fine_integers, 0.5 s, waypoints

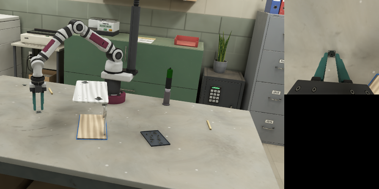R 353 -303 26, 0 0 -100, -55 84 0, 26. Camera 1778 473 669, -94 -15 -32, -19 98 9
35303,-30347,2567,8946,-30079,-64,2551

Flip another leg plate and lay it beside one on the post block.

35425,-30320,1466,9560,-29880,-91,2551
